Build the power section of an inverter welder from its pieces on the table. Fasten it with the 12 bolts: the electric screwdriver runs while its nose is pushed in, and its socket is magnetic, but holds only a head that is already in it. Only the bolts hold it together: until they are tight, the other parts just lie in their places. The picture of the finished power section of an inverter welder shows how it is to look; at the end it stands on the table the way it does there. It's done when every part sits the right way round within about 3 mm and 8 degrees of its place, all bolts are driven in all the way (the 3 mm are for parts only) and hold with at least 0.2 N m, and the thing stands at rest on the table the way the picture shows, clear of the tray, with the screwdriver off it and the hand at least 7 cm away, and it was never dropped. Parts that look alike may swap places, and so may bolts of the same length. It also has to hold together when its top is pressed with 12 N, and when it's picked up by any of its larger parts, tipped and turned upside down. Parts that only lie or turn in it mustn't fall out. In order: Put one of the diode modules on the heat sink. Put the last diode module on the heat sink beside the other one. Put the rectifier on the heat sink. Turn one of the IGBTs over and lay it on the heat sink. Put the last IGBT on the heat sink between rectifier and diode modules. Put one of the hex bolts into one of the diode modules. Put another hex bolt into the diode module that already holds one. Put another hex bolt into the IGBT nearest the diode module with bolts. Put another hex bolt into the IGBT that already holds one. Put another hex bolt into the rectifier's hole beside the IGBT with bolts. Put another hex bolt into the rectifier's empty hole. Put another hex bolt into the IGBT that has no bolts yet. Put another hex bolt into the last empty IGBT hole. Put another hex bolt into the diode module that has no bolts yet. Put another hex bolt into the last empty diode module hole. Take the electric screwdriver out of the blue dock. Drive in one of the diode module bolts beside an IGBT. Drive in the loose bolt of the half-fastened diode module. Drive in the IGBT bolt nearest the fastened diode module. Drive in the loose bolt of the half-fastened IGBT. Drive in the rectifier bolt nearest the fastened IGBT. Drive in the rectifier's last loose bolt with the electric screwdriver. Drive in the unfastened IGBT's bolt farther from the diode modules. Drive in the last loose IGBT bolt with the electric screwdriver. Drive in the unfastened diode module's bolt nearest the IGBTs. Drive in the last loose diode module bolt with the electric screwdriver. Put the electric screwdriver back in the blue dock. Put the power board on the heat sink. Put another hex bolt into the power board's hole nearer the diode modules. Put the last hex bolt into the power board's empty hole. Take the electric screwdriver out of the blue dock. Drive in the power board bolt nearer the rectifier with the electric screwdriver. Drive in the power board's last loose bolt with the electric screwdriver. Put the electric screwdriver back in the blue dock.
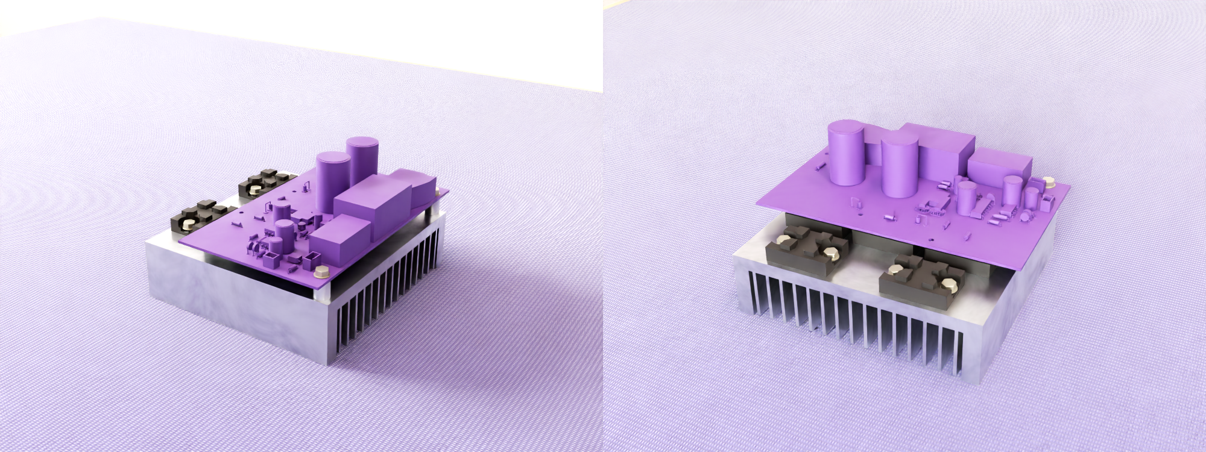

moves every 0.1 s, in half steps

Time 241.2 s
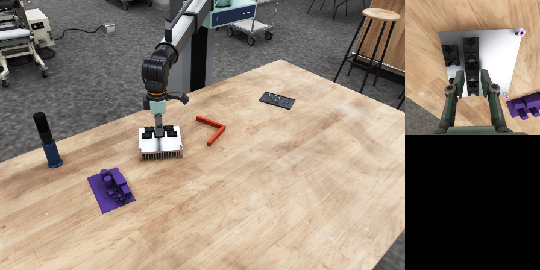C537 R467658467500600498518498402030e472599492

hold
hold
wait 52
R500496500
R502486503
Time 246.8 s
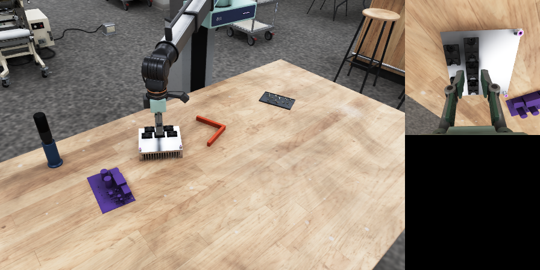C537 R467658467500600498518498402030e472598492

R515478510500496500481
R538472527500492500500
R568474542500486500500
R593480560500480500500
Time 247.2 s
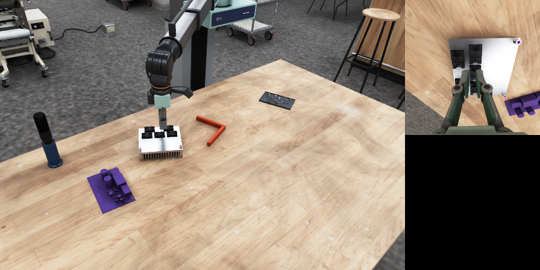C537 R472654470500600498522498402011e477595495

R612488572500476500500
R621496581500474500500
R623500584500472500500
R626502585500472500500
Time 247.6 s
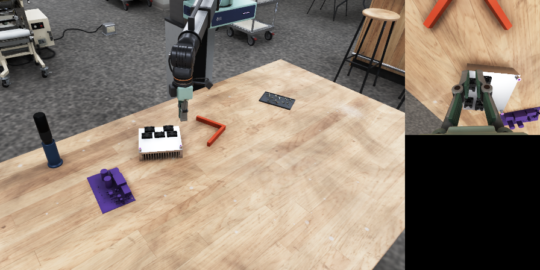C537 R488653481500600498533498406011e493593508

R625502583502472499500
R624504581503472501500
R621504581503472501500
R622504582500474500500
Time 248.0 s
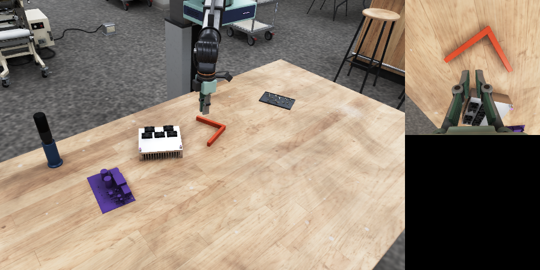C537 R510653495500600499549499413011e511593520

R623500587500474500500
R622496590500474500500
R625494590502472499500
R629496586502472499500
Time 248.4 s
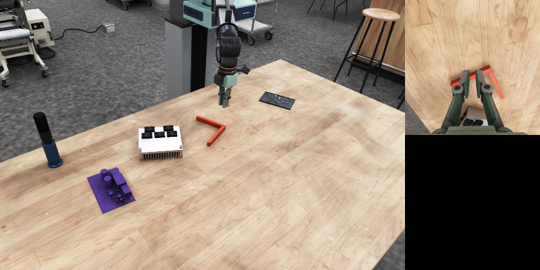C537 R529653509499600499561499421011e527593534

R631500585502472499500
R631502585500472500500
R629502586500472500500
R627502587500472500500
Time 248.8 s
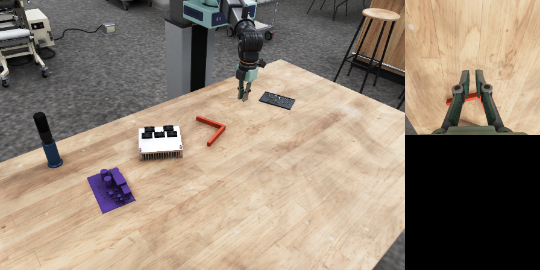C537 R549653523499600499572500431011e545593547

R626500585502472499500
R627498582502472499500
R628496579502472499500
R627498582500474500500
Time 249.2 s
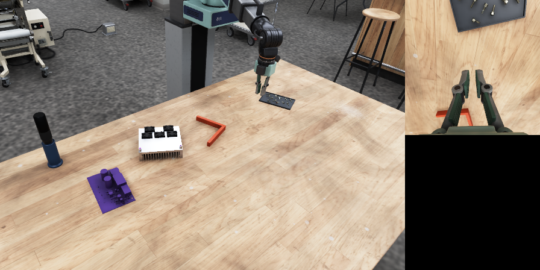C537 R569653536499600499582500443011e562592559

R620502582500474500500
R607508575500478500500
R585514560502482499500
R556520537502488499500
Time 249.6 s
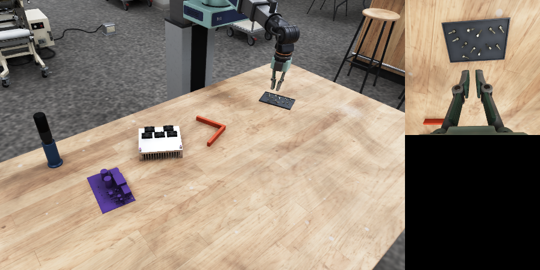C537 R586653548499600499589501454011e576593570

R531522522
R512516509
hold
hold
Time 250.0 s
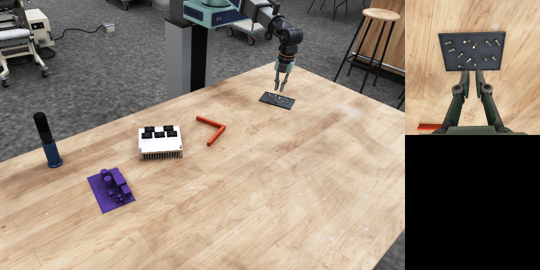C537 R590656550499600499590501456011e579595572

hold
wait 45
R500500500500498500504
R501500502500494500500
R499502503499488498500
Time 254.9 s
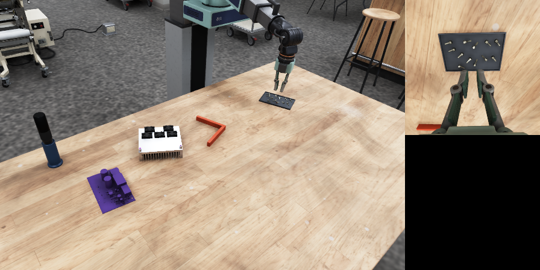C537 R590656550499600500590501457015e579595572

R499504507499474498497
R500506512498460497500
R500508516498444497500
R501508518499432494500
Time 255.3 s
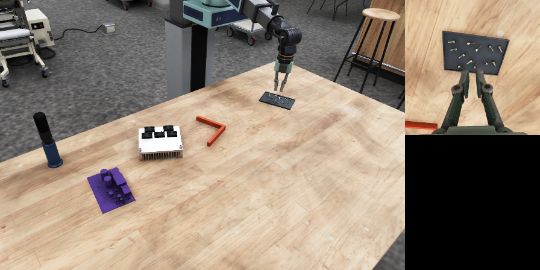C537 R590657552501600499597499475012e579596574

R500510521499426494500
R500510521501422493500
R498512522501420493500
R498512522502420492500
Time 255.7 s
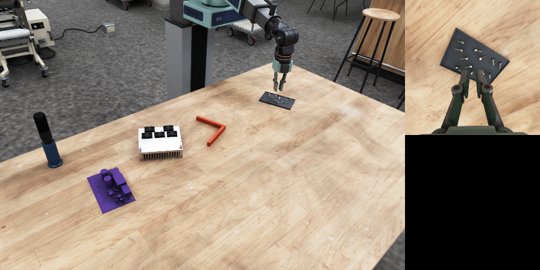C537 R590659555504600500599496516012e577597577

R498512522502420492500
R501512522503420494500
R501512522503418494500
R501512522504418495500
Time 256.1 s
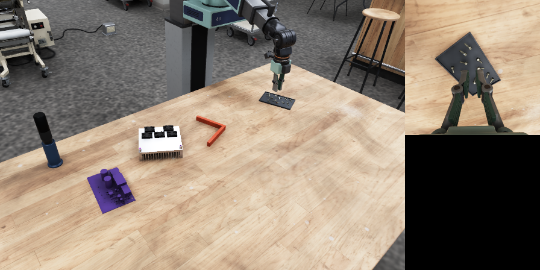C537 R590661559507600504582492556012e575599578

R498512522504420495500
R497512520506422494500
R497516520505430497500
R498520517505442497500
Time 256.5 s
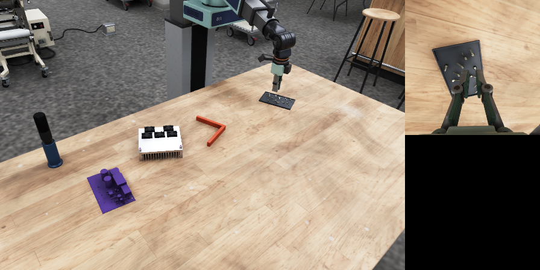C537 R590663562506599510551488585012e575601578

R499524514503458498500
R499526510502474499500
R498520505
hold
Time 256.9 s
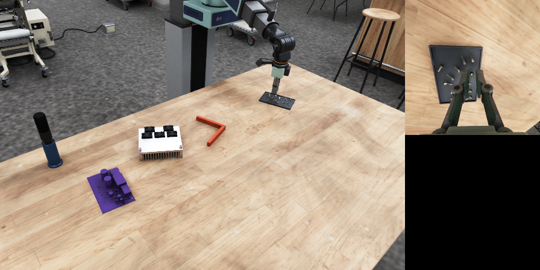C537 R589666564505599512535487593012e576604578

hold
hold
R500502500
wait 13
R500494500
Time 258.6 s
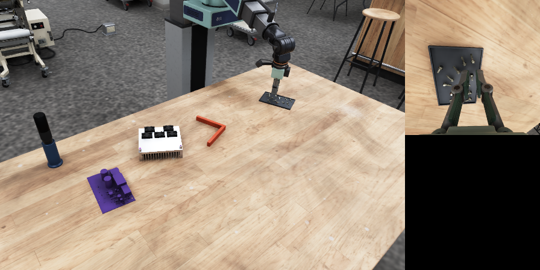C537 R589667564505599513534487593012e576605578

R502486499500498500500
R502478495500492500500
R501474490498482501500
R501478481498468504500
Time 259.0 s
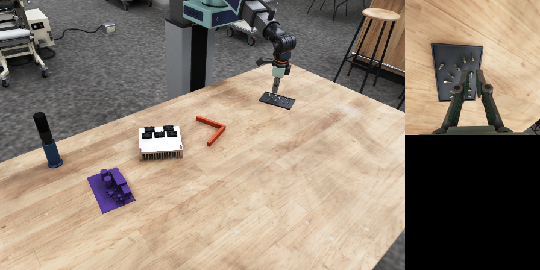C537 R590664563504599512531487594012e576603578

R500484472494454506500
R499494466492442507500
R497500463491432508500
R497504463490426506500
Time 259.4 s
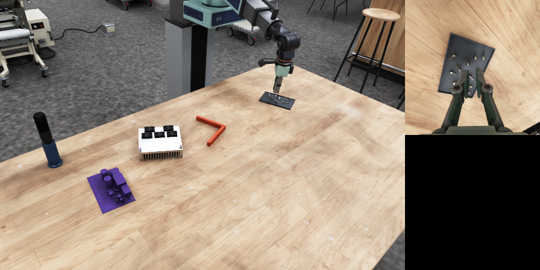C537 R589663558498600509503491600012e580601575

R498504460489424504500
R499504457489424504500
R499506454488426502500
R499510457488434502500
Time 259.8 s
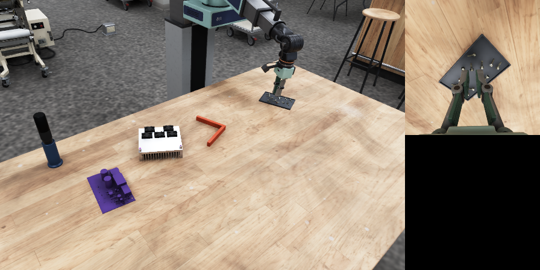C537 R589663552493600501463496593012e582602573

R498514464489444501500
R500518475491458500500
R501522486496472500500
R501522493
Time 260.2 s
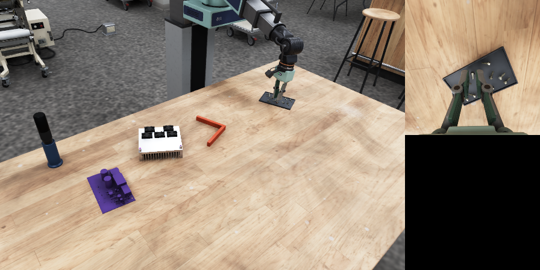C537 R589665547493600495441500581012e582604572

hold
hold
hold
hold
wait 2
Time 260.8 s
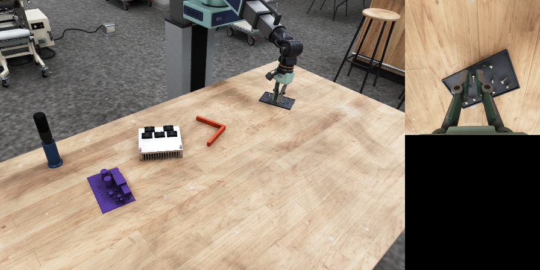C537 R589668547493600494438500578012e582605571

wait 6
R498502501499500498500
R498504504498502497500
R498506504
R499508503
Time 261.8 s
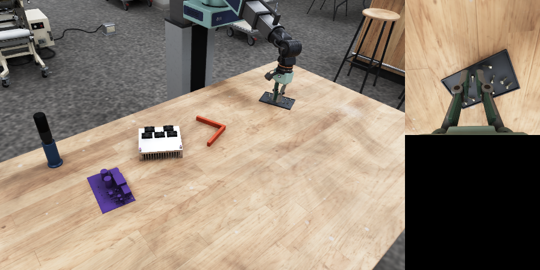C537 R589668547494600494438501579012e581606572

R500510500
R500512500
R500514500
R500514500
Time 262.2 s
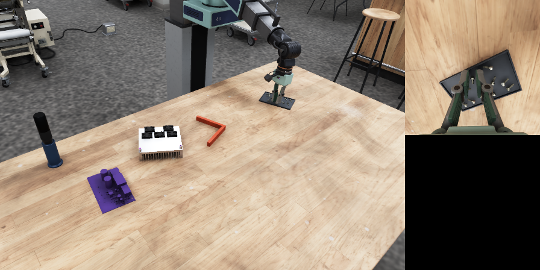C537 R589670547495600494438502579012e581607572

R500516500
R500514500
R500500500
hold
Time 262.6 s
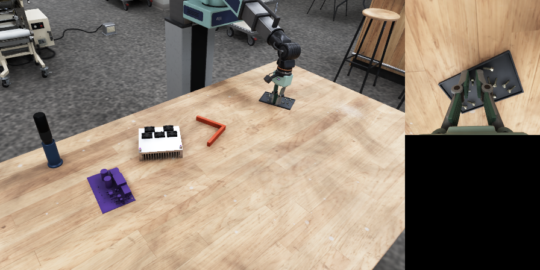C537 R589671547495600493438502579012e581608572

hold
hold
hold
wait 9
R500500500500500500488
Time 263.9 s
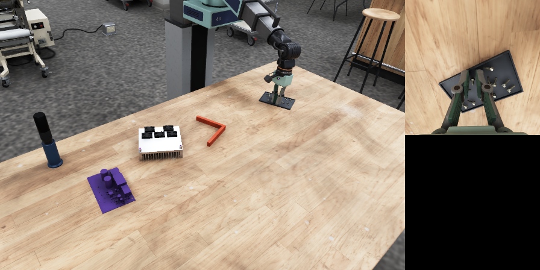C537 R589671547495600494438502579012e581608572

hold
hold
hold
hold
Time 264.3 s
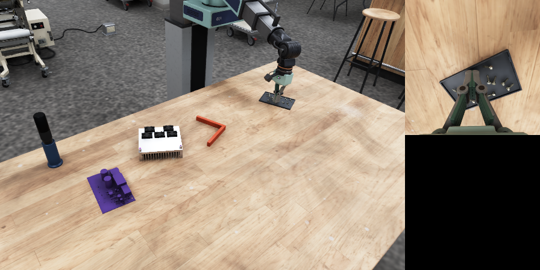C537 R589670547495600493438502579000e581607572

R499500498
R499484498
R493458492499500503500
R500502500500500500500
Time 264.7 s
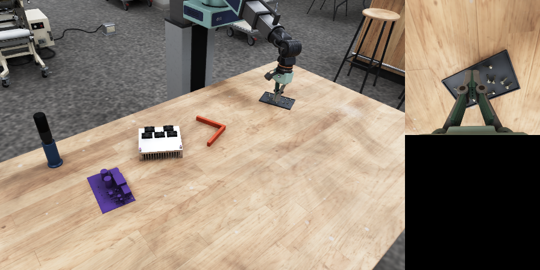C537 R589667547494600493438502579000e581606572

hold
R505526504
hold
hold
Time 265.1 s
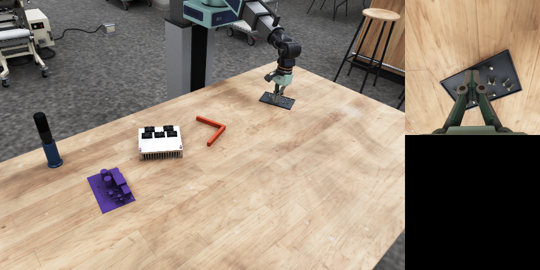C537 R589670547495600494438502579000e581607572

hold
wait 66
R500498500500500500514
R500492500
R500486500
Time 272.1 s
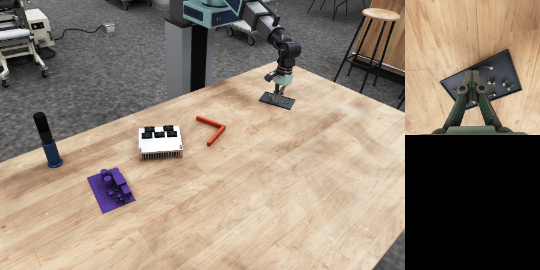C537 R589670547495600494438502579000e581607572

R500480500
R500480500
hold
hold
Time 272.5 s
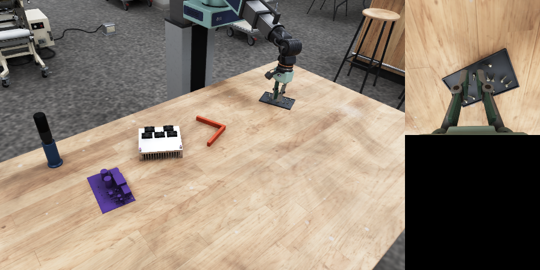C537 R589667547495600494438502579014e581605572

hold
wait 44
R500500500500500500503
R498500501496502500500
R498502501489506501500
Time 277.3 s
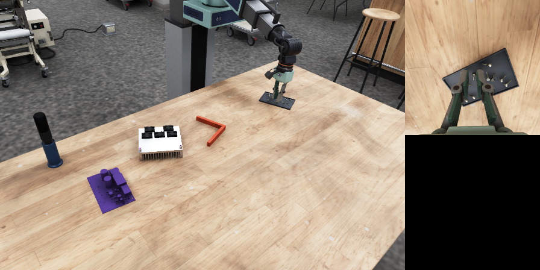C537 R589666547495600494439502579014e581604572

R498504505480512502500
R498504508474516503496
R498504508476516502500
R497502506480512502500
